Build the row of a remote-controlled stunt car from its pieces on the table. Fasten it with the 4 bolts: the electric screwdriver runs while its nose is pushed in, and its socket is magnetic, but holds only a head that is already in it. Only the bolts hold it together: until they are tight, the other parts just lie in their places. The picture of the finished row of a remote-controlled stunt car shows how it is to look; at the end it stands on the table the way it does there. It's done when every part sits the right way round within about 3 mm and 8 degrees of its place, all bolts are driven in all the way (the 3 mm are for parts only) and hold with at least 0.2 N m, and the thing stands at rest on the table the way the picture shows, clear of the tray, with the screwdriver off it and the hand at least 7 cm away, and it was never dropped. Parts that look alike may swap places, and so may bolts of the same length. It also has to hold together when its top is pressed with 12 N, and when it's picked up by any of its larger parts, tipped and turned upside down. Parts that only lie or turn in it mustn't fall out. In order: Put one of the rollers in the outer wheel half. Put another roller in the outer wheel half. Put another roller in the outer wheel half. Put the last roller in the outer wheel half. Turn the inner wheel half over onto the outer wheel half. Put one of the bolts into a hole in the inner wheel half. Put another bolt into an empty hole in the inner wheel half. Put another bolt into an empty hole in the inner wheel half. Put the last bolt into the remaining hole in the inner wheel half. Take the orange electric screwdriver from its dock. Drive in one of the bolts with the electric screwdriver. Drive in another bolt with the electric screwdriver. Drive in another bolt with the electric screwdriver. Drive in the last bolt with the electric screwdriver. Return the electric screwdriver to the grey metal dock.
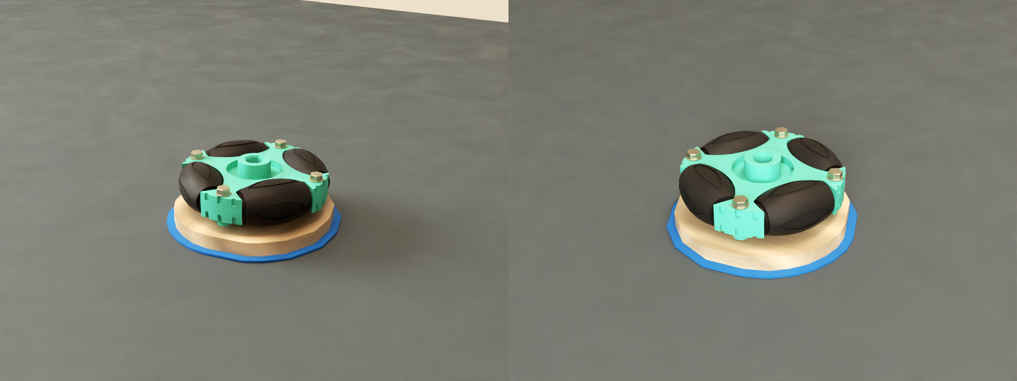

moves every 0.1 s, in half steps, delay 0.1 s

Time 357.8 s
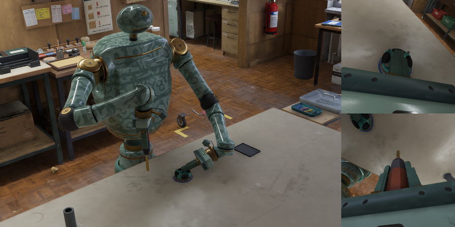C525 R469704621500600500492500400031e397668610 L501750644410533473472502596000e539705725

R581502570500470500500
R580502567501470498500e590490509
R578502566501470498500
R577504568501472498500e589488521
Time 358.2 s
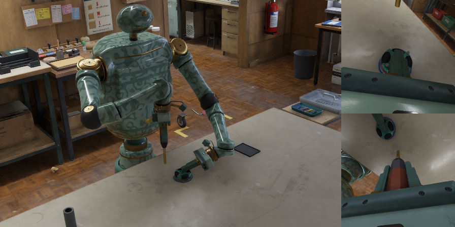C525 R489705637499600500518500402031e423667612 L501750644410533473472502596000e539705725

R577506568501472498500
R568512560501476498500
R556522546499480497500
R534532528499488497500
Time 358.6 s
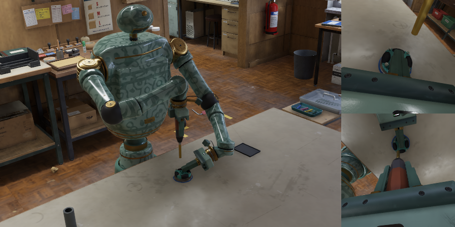C525 R502708649499600500534500406031e437666617 L501750644410533473472502596000e539705725

R517538511501494498500
R508540503
R504538501
R502526501
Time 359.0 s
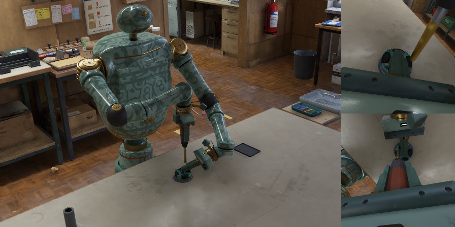C525 R506717652500600500539500408031e441671621 L501750644410533473472502596000e539705725

R499514502
hold
R500500500
hold
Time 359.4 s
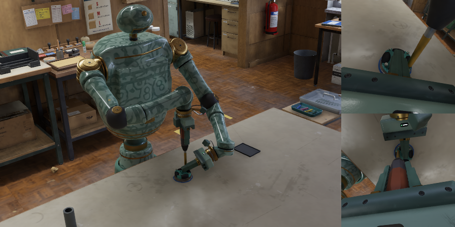C525 R506720652500600500538500408031e440673622 L501750644410533473472502596000e539705725

hold
hold
hold
hold
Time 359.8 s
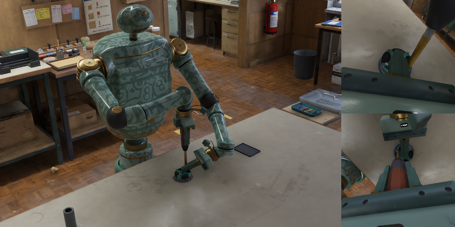C525 R506720652500600500539500408031e440674622 L501750644410533473472502596000e539705725

hold
hold
hold
hold
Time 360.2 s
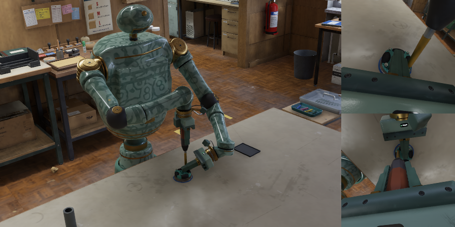C525 R506720652500600500539500408031e440674622 L501750644410533473472502596000e539705725

hold
hold
hold
hold
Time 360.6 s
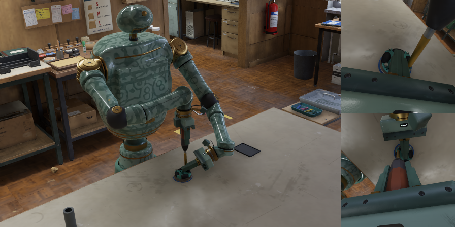C525 R506720652500600500539500408031e440674622 L501750644410533473472502596000e539705725

hold
hold
hold
hold
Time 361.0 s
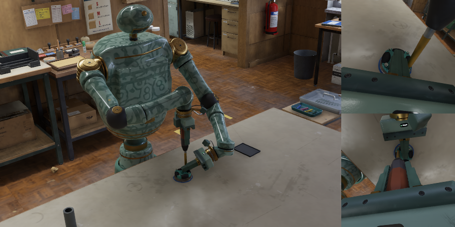C525 R506720652500600500539500408031e440674622 L501750644410533473472502596000e539705725

hold
hold
hold
hold
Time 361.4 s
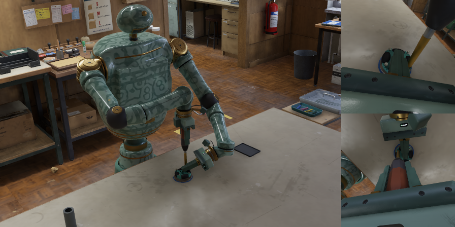C525 R506720652500600500539500408031e440674622 L501750644409533473472502596000e539705725

hold
hold
hold
hold
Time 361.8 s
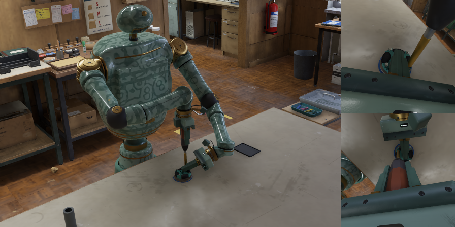C525 R506720652500600500539500408031e440674622 L501750644410533473472502596000e539705725

hold
hold
hold
hold
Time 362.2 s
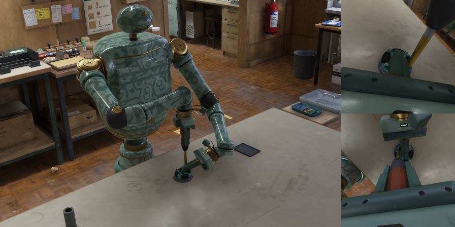C525 R506720652500600500539500408031e440674622 L501750644410533473472502596000e539705725

hold
hold
hold
hold
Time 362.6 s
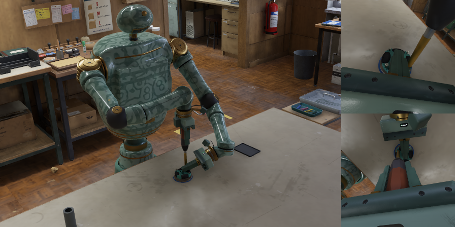C525 R506720652500600500539500408031e440674622 L501750644410533473472502596000e539705725

R499498502
R499502502
R499506504
R501508503
